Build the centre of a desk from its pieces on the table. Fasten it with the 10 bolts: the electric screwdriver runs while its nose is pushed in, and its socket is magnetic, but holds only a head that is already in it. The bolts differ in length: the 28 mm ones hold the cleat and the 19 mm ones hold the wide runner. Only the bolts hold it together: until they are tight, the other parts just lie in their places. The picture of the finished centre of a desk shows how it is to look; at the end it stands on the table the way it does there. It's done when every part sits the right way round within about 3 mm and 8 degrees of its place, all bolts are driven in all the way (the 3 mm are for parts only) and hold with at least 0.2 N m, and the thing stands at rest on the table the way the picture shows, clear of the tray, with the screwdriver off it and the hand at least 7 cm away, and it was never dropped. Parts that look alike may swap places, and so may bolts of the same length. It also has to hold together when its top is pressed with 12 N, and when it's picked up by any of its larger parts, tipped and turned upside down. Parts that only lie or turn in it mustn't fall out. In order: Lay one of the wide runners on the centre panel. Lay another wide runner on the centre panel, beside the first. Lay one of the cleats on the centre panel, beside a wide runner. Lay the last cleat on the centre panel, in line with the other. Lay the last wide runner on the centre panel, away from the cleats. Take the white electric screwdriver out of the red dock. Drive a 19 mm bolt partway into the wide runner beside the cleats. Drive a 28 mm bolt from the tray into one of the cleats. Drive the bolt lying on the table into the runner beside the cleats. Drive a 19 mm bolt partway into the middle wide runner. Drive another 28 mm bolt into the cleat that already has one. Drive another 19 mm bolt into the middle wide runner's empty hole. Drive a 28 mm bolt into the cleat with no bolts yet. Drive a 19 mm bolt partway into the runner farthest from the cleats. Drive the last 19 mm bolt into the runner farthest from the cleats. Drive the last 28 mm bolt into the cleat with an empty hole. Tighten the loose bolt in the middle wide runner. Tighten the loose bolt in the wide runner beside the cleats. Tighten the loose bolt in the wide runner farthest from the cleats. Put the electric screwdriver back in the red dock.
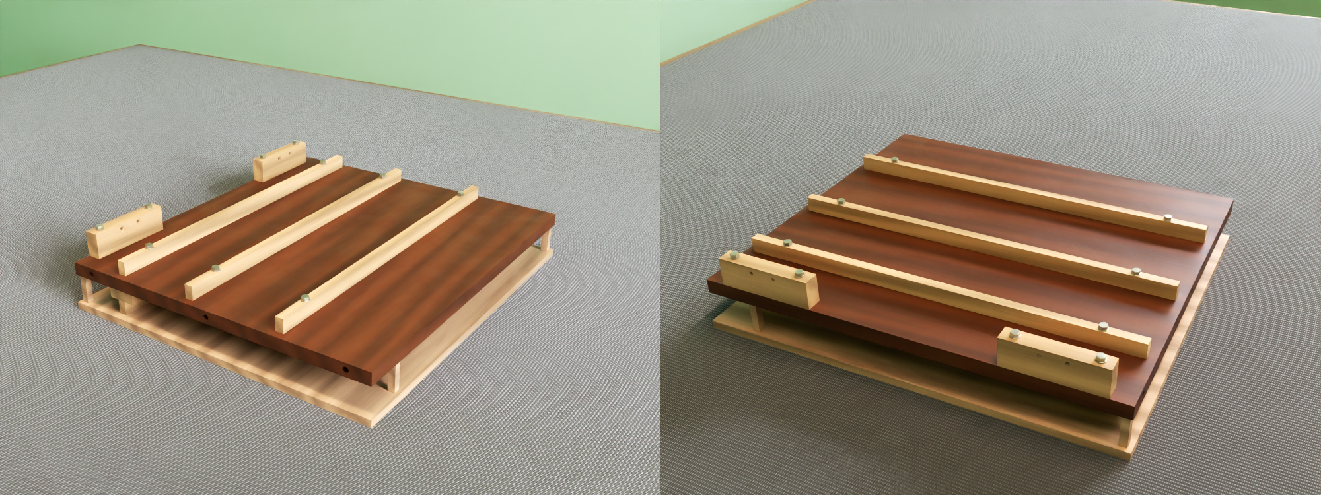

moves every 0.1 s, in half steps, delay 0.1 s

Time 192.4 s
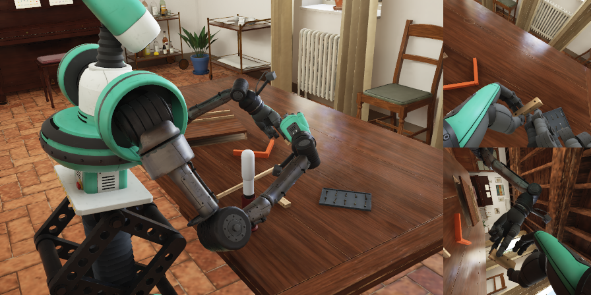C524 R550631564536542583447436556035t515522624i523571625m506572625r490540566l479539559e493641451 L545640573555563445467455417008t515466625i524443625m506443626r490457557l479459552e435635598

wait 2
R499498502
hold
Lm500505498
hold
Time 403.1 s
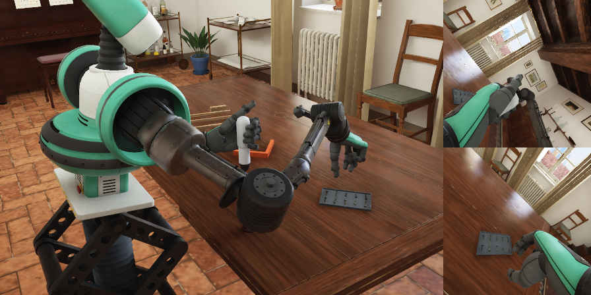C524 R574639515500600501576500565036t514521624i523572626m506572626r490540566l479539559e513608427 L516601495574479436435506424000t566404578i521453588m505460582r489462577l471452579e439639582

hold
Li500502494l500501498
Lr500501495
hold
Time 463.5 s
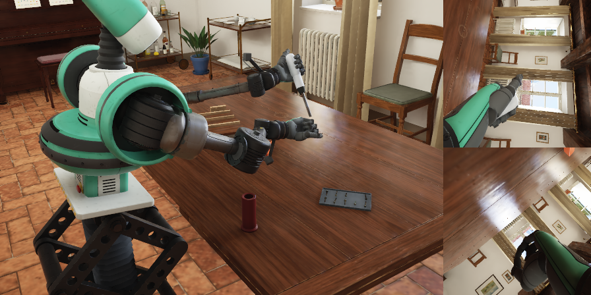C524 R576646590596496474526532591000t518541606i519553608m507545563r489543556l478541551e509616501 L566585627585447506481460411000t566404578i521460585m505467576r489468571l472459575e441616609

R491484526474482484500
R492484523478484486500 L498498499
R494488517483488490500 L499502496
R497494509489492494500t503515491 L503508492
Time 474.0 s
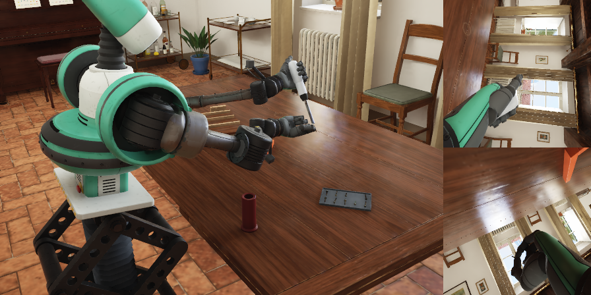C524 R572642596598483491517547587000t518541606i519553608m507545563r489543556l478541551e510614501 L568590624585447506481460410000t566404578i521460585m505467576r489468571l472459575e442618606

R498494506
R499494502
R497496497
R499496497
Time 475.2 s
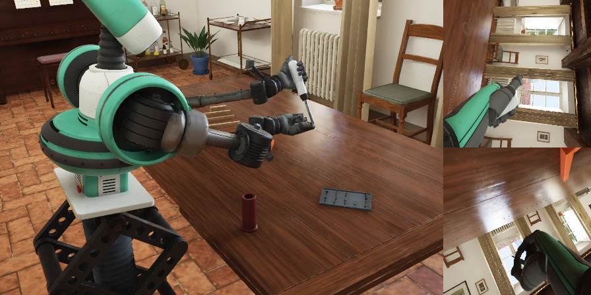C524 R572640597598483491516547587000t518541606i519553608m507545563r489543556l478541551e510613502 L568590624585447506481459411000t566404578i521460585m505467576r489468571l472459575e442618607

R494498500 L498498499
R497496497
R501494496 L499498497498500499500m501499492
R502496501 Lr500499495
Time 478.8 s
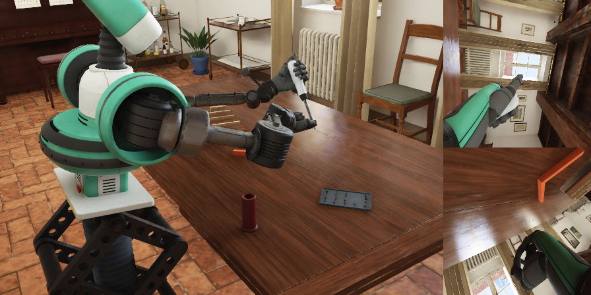C524 R572640599595508530471556577000t518541606i519553607m507545563r489543556l478541551e521606486 L564588619564430468440480422000t566404578i521461584m505468574r489469570l472460574e437617612

hold
hold
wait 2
R501500498
R501502496500502500500 L501500498499498502500
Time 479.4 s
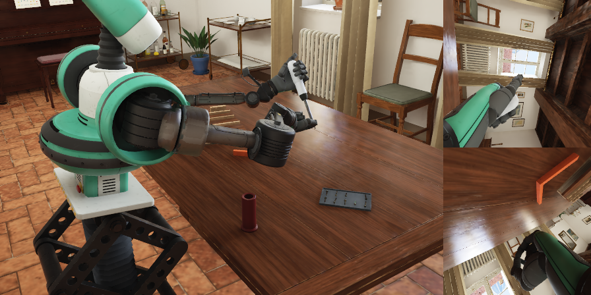C524 R571640599594509532469556577000t518541606i519553607m507545563r489543556l478541551e522605485 L564588619562429467438481424000t566404578i521462584m505468574r489469570l472460574e437616613

R501502496501510496500 L502500501495492507500
R500500500505518491500 L502498505493484513500
R499502502507522487500 L504498508493480514500i500500492
R500502500507520486500 L504498506493480514500
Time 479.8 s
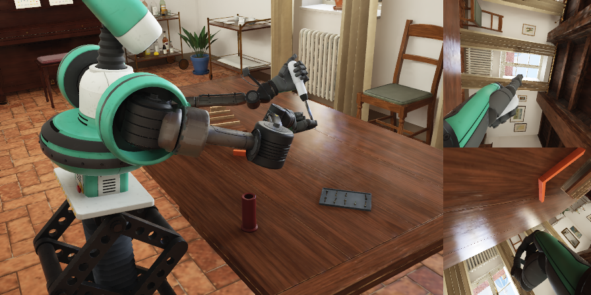C524 R572640598596505526475556579000t518541606i519553607m507545563r489543556l478541551e521607486 L565589619567431472444477421000t566404578i521462584m505468574r489469570l472461574e437618611

R501502498505514491500t501514492 L503498503496486511500
hold
hold
Lr500499495
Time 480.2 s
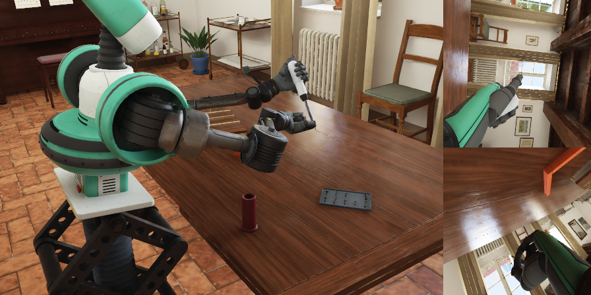C524 R572640598599499516487554583000t518541606i519553607m507545563r489543556l478541551e518610490 L566589620573435481454472416000t566404578i521462584m505468574r489469570l472461574e437621608

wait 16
Ll500500497
hold
hold
hold
hold
hold
hold
hold
hold
hold
Lr500499495
hold
hold
hold
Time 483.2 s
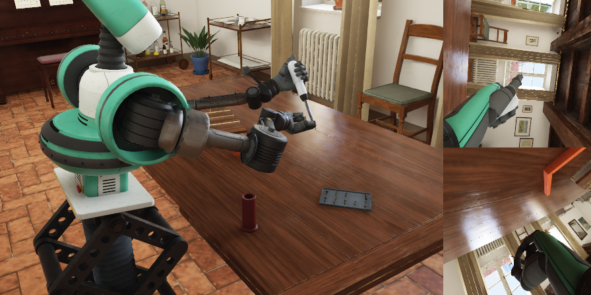C524 R572640598599499516487554583000t518541606i519553608m507545563r489543556l478541551e518610490 L566589620573434482454472416000t566404578i521462583m505468573r489469570l472461574e437621608

hold
hold
Lm500498492
hold
hold
Li500500492
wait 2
Ll500500497
Lr500499495
R497496501
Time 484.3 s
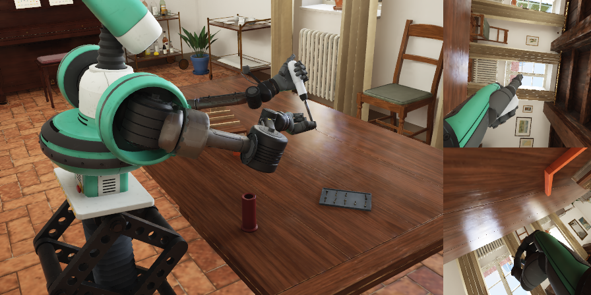C524 R572640598599499516487554583000t518541606i519553608m507545563r489543556l478541551e518610490 L566589620574435481454472416000t566404578i521462583m505468573r489469569l472461574e437621609

R497498501 Ll500500497
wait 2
R498498499
hold
Lr500499495
hold
Ll500500497
Li501500492
Lm500498493
hold
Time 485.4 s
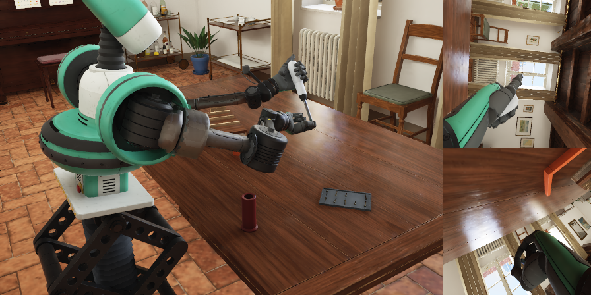C524 R572640598599499516487554583000t518541606i519553608m507545563r489543556l478541551e518610490 L566589620574435481454471416000t566404578i521462583m505469573r489469569l472461574e437621609

hold
hold
hold
hold
Ll500500497
Lm500498493
Rt501513492
hold
Li500500492r500499495
hold
hold
Lm500498493
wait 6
Lm500498493
hold
hold
Ll500500497
Lr500499495
hold
hold
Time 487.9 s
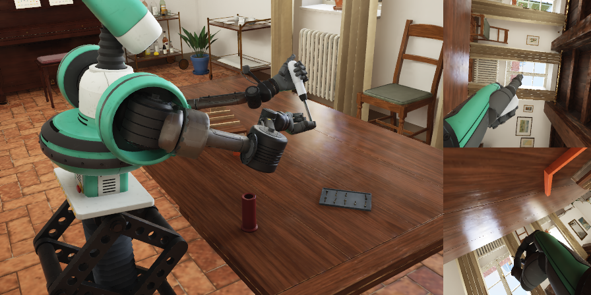C524 R572640598599499516487554583000t518541606i519553608m507545563r489543556l478541551e518610490 L566589620574435481454471416000t567405578i521463582m505469572r489470569l472462573e437621609

Lm500498493
hold
hold
Lr500499494
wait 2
Rt500508496i502490493 Lm500498493
Rt500501499i500498499
Rt500499500i500501500
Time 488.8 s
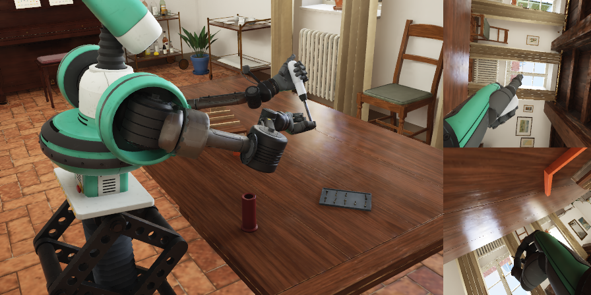C524 R572640598599499516487554583000t518541606i520553608m507545563r489543556l478541551e518610490 L566589620574435481454471416000t567405578i521463582m505469571r489470568l472462573e437621609

Rt500498500i499502500 Ll500500497
Rt500497500i500503500
Rt500497500i500503500
Rt500494500i499506500m500499503r500498502l500499502 Li501500492
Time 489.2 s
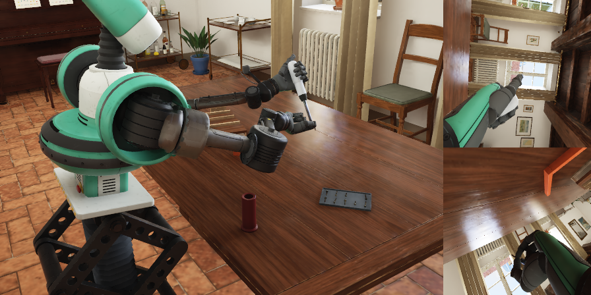C524 R572640598599499516487554583000t518538606i519556608m507545563r489543556l478541551e518610490 L566589620574435481454471416000t567405578i521463582m505469571r489470568l472462573e437621609

Rm500499507r500499504l500499503
Rm500498507r500498507l501497504 Lm500498493
Rm499500506l501499505
R498500499m499500505r500500504 L500496500
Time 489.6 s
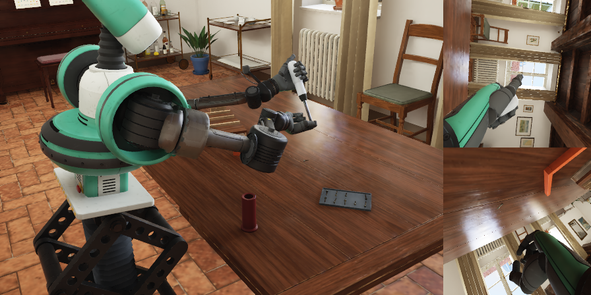C524 R572640598599499516487554583004t518533606i518561608m507543570r490541561l478539555e518610490 L566589620574435481454471416000t567405578i521463582m505469571r489470568l472462573e437621609

R495502496m500500502r500500502l500501503 L497492503
R492506493504504501500m500500502r500500502l500500502 L494486506
R490510486509510503500 L487478512
R492512480515514505500r500500501 L477476522501498503500
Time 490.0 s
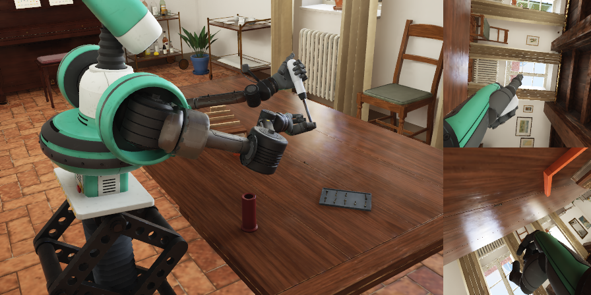C524 R571641597599499514488552584004t518533606i518561608m506543573r490541565l478539559e518611489 L565587621574435481454471416000t567405578i521463582m505469571r489470568l472462573e437620609

R496514475521520507500m500501501r500499501l501500501 L460480535502494505500l500500497
R502512475524524509500e490520499 L445488542506490508500e446492538
R504512478524526511500 L427494550507486509500
R506510477524528511500i500499500 L416498557509484512500l500500496
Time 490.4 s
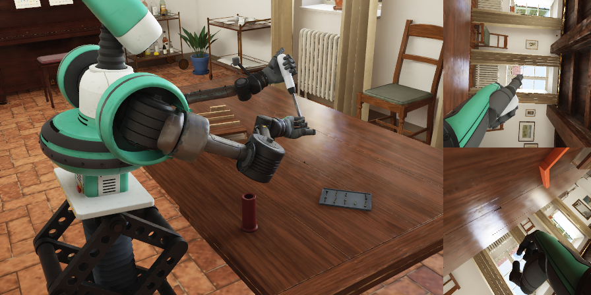C524 R571645591600505500498538592004t518533606i518561608m506544574r490540566l479539560e516616488 L556584629578439484460472413000t567405578i521463582m505469571r489470568l473463573e429619615

R506508477526528511500 L412502558509484512500e414478544
R505508479526526509500 L413502558509484512500
R505510480526526509500 L415504561509484512500m500498493
R505510479526526511500t500501501 L415504565509482512500
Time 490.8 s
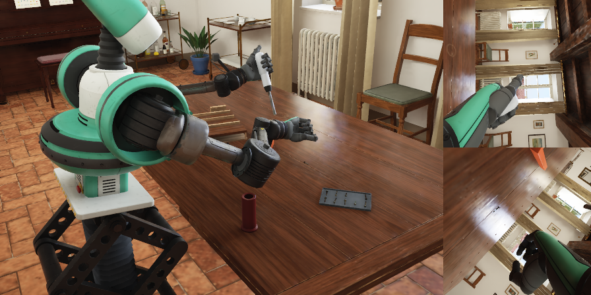C524 R572647586597515482515521597004t518533606i518561608m506544574r490540566l479539560e513620489 L538586642584447490473474407000t567405578i521463581m505469571r489470568l473463573e411615624

R504512476524526511500 L415506565509482512500
R505510474524526509500 L416504563509484512500
R508510473526528509500 L417502560509484512500e423448513
R510508472526528511500t500500499i500499499 L415500559509482512500i500500493
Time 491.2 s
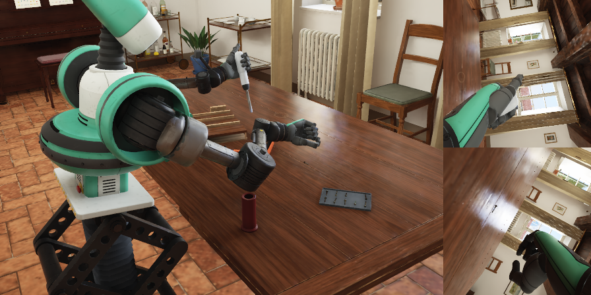C524 R574650581591527468532505595003t518534607i518561608m506544574r490540566l479539560e510623491 L520588655589455498486478403000t567405578i521463581m505469571r489470568l473463573e394608628

R508508473526526511500t500502498i500497498m500500499r500500499l500500499 L413502560508482513500
R507508475526526511500t500505497i501494497m500500497r500500497l500500497 L412504562508484513500
R507508475524526511500t501506497i501494497m500500497 L412506562509484512500
R508510473524526511500t500498502i500502502m500500501r500500501l500500501 L413508560509482510500
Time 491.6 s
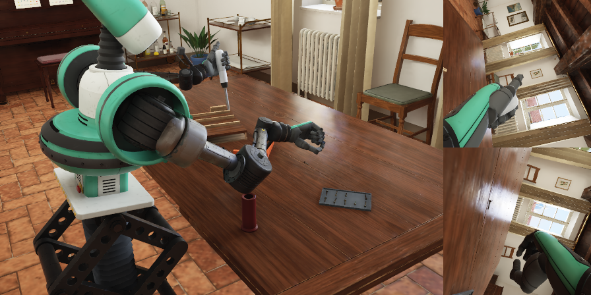C524 R575653575580542457550491586000t518537604i519557606m506544572r490540564l479539558e508625491 L502590668593464506500483401000t567405578i521463581m505470571r489470568l473463573e379596628

R508512473526526509500i499504503l500500502 L410510555509482510500
R508514473526526509500e497502501 L409512553509482510500
R508512473524526511500t500499500m500500501l500500501 L411514553510482508500
R510508472524526511500 L413514554510482508500
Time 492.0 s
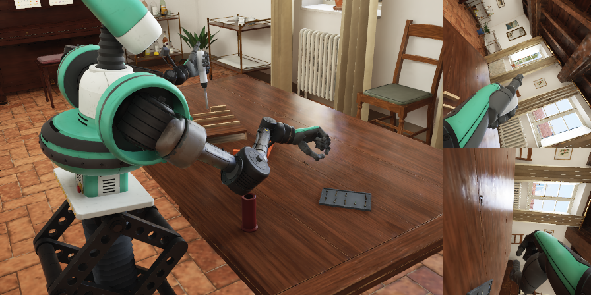C524 R576656569568556453566481572002t518534607i518559608m506544574r490540566l479539559e507626492 L483593680594470516514490401000t567405578i521463581m505470571r489470568l473463573e368582626

R508510473526528511500 L411516553510482508500
R509510474526528511500 L409514553510482508500
R510510472526526511500 L409514553511482506500
R511510470526526511500 L414514550509484505500
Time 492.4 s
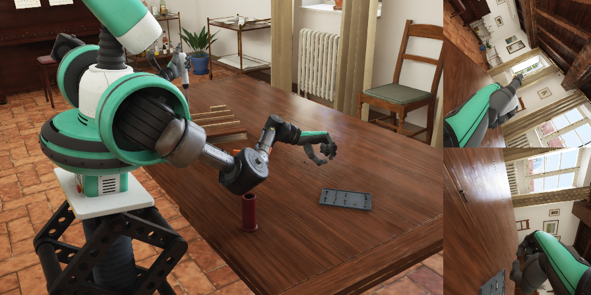C524 R578659564553570452581476553002t518535606i518559608m506543574r490540566l479539560e506627492 L464597692593473526527499404000t567405579i521463581m505470570r489470568l473463572e363572623

R511510470526526511500 L423518545508486507500
R508510471524526511500 L436520537506488506500
R508510471524526511500 L453522524505490504500
R508510471526526511500 L472522513
